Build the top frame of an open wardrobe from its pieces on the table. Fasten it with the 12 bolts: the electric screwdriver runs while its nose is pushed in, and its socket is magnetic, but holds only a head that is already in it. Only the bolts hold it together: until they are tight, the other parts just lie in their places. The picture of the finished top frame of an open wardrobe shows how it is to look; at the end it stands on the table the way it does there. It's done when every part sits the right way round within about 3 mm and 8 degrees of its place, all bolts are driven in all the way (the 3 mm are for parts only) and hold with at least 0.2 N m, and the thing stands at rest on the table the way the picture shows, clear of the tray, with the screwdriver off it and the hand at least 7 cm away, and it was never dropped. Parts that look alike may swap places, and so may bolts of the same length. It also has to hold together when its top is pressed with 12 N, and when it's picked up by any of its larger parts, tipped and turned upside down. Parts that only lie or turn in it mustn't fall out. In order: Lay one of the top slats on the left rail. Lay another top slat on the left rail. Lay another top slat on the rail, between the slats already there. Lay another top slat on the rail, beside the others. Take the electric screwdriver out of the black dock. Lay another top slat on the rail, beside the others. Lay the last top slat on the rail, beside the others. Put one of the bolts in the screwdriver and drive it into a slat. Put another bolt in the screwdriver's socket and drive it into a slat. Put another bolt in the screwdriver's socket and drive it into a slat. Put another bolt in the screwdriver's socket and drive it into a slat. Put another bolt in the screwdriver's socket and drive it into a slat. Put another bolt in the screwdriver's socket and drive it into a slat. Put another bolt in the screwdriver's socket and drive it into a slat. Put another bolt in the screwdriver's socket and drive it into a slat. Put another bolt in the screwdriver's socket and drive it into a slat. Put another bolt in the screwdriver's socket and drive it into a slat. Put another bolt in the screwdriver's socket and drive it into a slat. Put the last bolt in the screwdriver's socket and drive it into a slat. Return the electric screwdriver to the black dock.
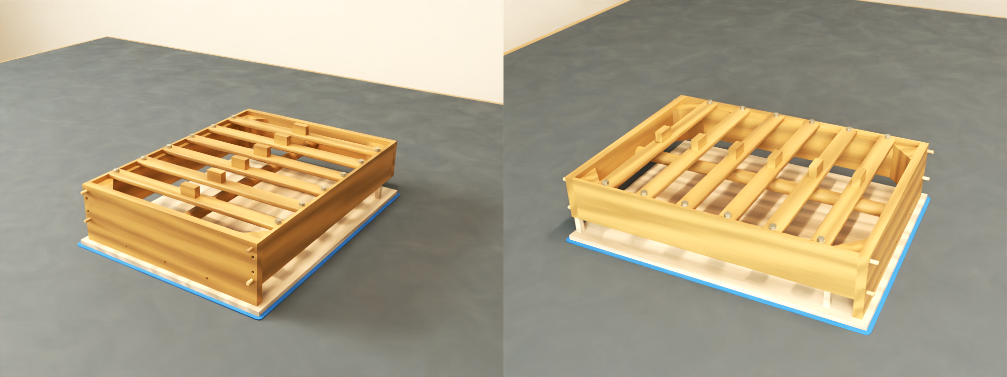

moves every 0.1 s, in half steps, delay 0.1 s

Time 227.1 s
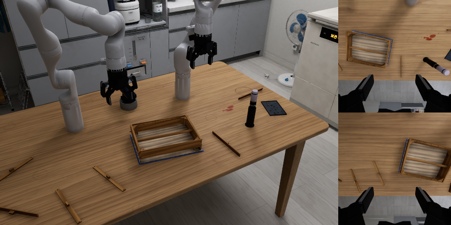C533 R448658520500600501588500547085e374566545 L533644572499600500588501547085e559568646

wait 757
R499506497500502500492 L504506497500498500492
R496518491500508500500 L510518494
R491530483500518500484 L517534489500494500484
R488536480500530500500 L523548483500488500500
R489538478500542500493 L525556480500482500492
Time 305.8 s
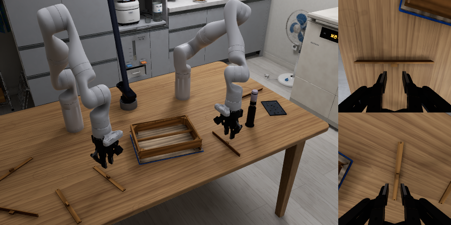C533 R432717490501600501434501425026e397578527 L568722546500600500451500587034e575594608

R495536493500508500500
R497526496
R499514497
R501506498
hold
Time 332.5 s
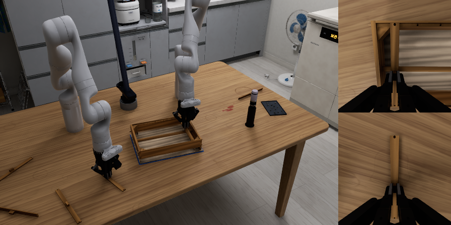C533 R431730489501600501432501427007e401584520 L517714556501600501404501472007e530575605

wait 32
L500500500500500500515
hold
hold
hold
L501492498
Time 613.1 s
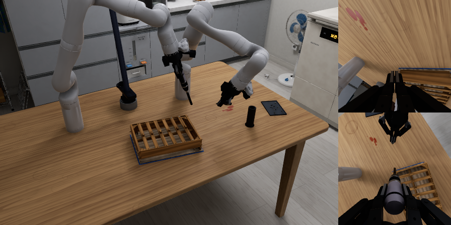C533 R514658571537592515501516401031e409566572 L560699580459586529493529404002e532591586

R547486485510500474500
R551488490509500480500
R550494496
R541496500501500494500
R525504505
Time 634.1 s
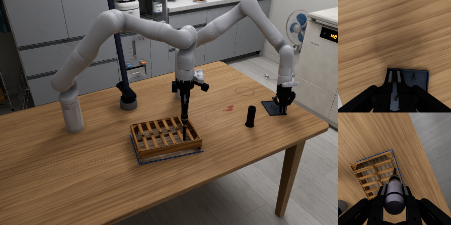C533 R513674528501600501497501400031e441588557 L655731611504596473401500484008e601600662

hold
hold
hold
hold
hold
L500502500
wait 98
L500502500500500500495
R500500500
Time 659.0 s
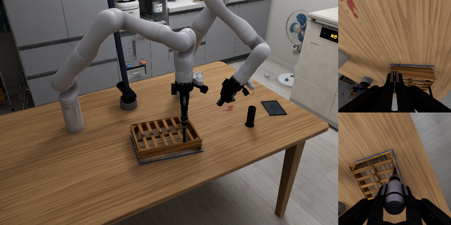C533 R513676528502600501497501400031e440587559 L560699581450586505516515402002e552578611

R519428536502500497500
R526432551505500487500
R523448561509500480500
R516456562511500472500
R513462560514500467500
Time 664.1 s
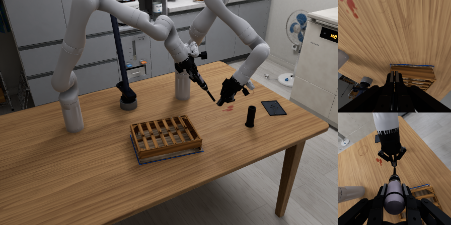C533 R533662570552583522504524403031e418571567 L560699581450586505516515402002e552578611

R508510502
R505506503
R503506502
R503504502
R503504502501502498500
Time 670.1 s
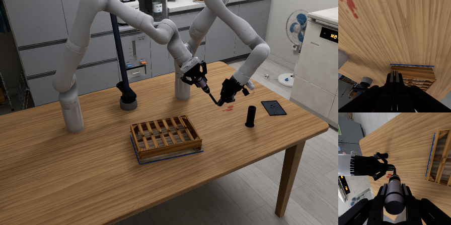C533 R535665572552583520421556476031e423572577 L560699581450586505516515402014e552578611

hold
R500496500
hold
R498496499 L503498499
R490486497 L511488501
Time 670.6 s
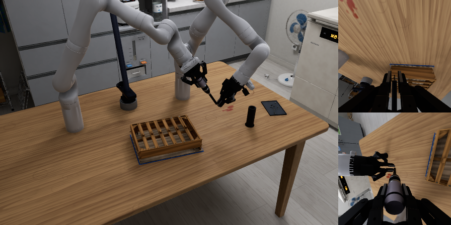C533 R535665572552583520421556476031e423572577 L561699581450586505516515402014e552578611

R476478494 L528480507
R457478490497496501500 L553486520499502497500
R443486491492490502500 L575498535499504497500
R440490496485482506500 L589512545498506495500
R443490500479474509500 L594520550499508490500
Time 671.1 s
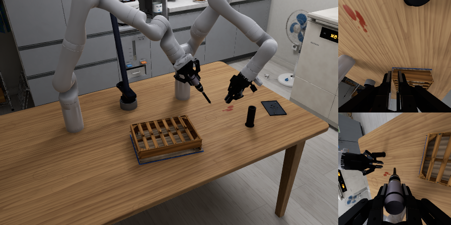C533 R523661570549585519422553467031e413567577 L576697588452588506514514402014e559580613

R447494505474464513500 L592526553499512486500
R451494505472456514500 L592530553498514483500
R455496507472452514500 L592530553496516479500
R457498508472450517500 L592530553495518476495
R458500509474450518500 L592530556494520474500
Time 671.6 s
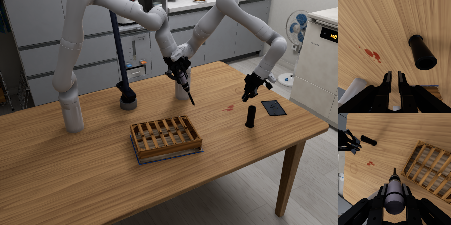C533 R510660571532594513438531428031e411566579 L600705602468594508502509400014e566582616

R458504509476450519500 L591530555492522473500
R459506507480448519500 L591528555492520473500
R460508510482448520500 L592528553491520475500
R458510506484450521500 L592532553489518478500
R458514506487454520500 L588538551490514481500
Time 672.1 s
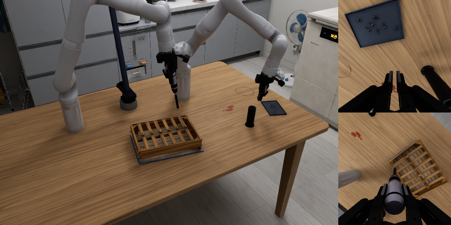C533 R499661573511599505475507403031e414567580 L625713616490599505485503401008e573583624

R454522504491462516500 L580544545493512484500
R454530504495472513500 L567548535495510488500
R463532500496484507500 L544548524496506491500
R475530500498492503500e496498507 L524542514497504494500
R487524499 L510532506
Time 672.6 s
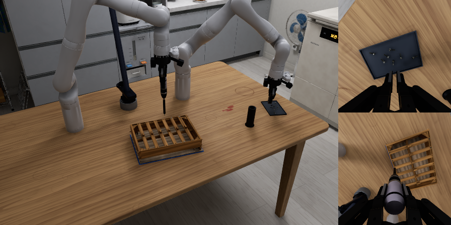C533 R489669574501600501497501400031e413567581 L640725625499600501477500403008e584589629

R496520500 L504524500
R500514500 L503514499
R500510500 L500510500
hold
L498502499
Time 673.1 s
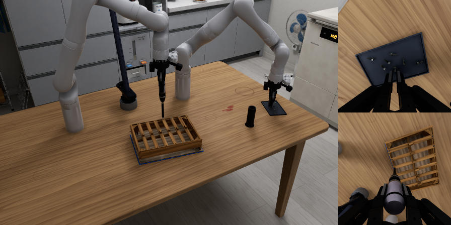C533 R488673574501600500497501400031e414568581 L641729625500600500477500403008e587591629

hold
hold
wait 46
R499500502 L500504500
L499510502
R501502503 L497516501
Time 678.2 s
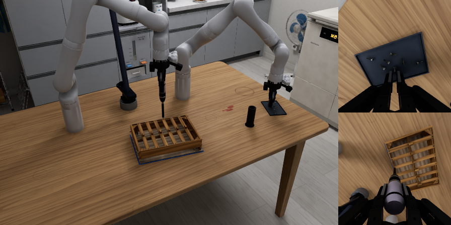C533 R488673574501600501497501400031e414568581 L641729625500600500477500403008e587592629

R502502501 L499514502
L500508500
R500502500
R500502500
hold
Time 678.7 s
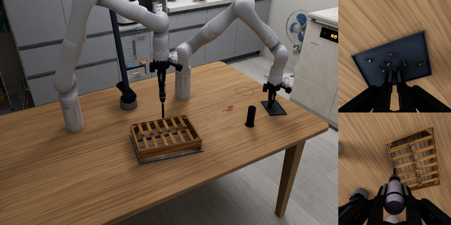C533 R489674574501600500497501400031e415568581 L640731625500600500477500403008e588593629

hold
hold
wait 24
L500502500500500500495
R500502500
R500504500
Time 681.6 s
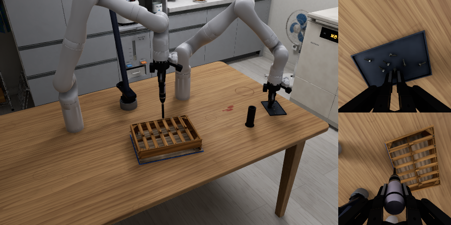C533 R489674574501600500497501400031e415568581 L640731625500600500477500403008e588593629

R500504500
R500504500
hold
R500504500
hold
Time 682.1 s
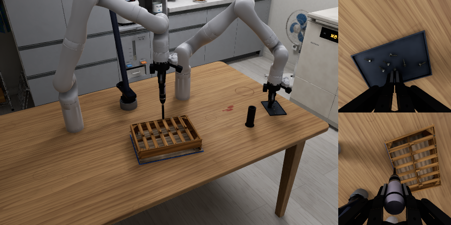C533 R489675574501600500497500400031e415568581 L640731625500600500477500403002e588593629

hold
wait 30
R498504499 L500492500
R498508499 L501478498
R496512500 L499462497
R496514500 L494454494500502500500
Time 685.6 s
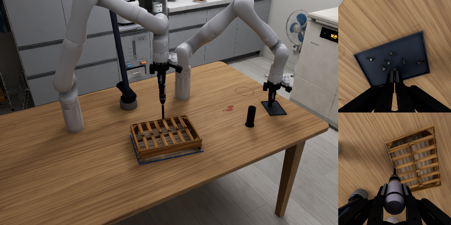C533 R488676574502600501497501400031e415568581 L640727625500600500477500403002e586590630

R496514500 L485454494499504502500
L481454489496508503500
L475460488496512503500
L469464485497516505500
R496512500 L464468482495522504500
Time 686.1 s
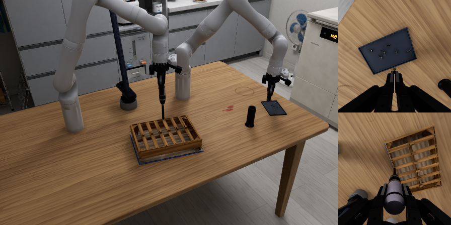C533 R488676574502600501497501400031e414568581 L634716622498600498469497405002e578583632

L461472480494526506500
L461476480492528507500
R497512501 L460478478489532508500
L457482478489536508500
L455484477487540507500
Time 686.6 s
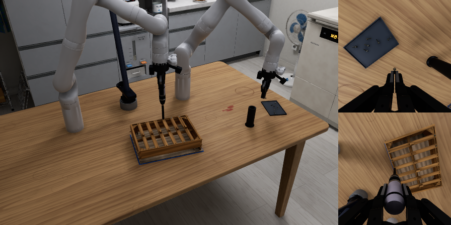C533 R488676574502600500497500400031e414568581 L624709617491599492444488418002e573578638

L455486477484544507500
L455488477483548506500
L455490475480550507500e509496546
L456490476478550506500
R497512501 L459490479476550505500e517504560
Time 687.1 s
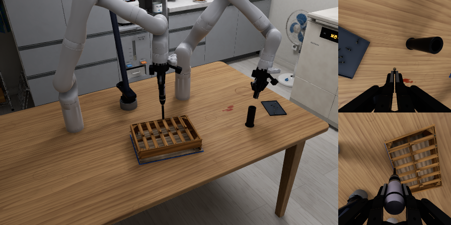C533 R488677574502600500497500400031e414568581 L612706610480596482416474453002e574576648

L457492478475550504500e520506564
L457492478474550502500
L457490478472550501500
L458490477470548500500
R496512500 L457490478470548500500
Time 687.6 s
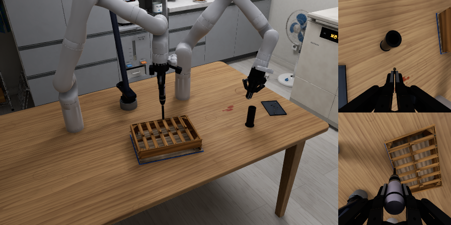C533 R488677574502600500497500400031e415568581 L600703604469591471405469503002e577578660

L455490477469548499500
L454490479467546498500
R497512501 L454490479466546495500
L453490478466544495500
L455488477468540496500
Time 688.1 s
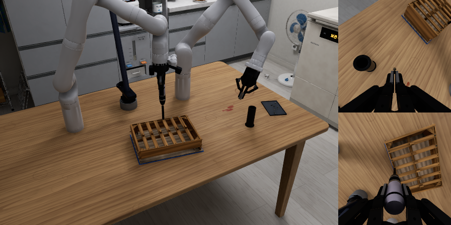C533 R488677574502600500497500400031e414568581 L588701598458582462416481550002e581581670

L455488477471534495500
L456490476472532493500
R497512498 L455492477473528494500
L455492477477524496500
L455494477480520496500
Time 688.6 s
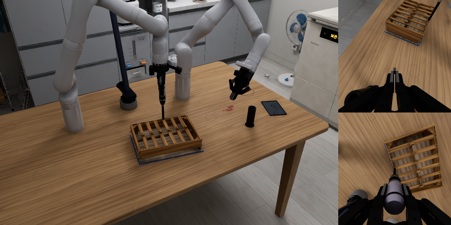C533 R488677574502600501497501400031e415568581 L576698592450574455433501575002e585585677

R497512501 L456494476482518495500
L456498476484514496500
L457500474488512498500
L461504476490508497500
L464506478492506498500
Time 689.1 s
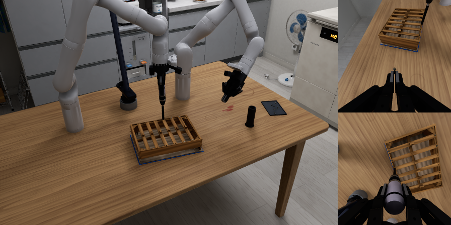C533 R488677574502600500497500400031e415568581 L565697585447570452444513582002e587587678

L475510484
L482510488
R496512500 L489508491500500500500
L491506495
L497502498
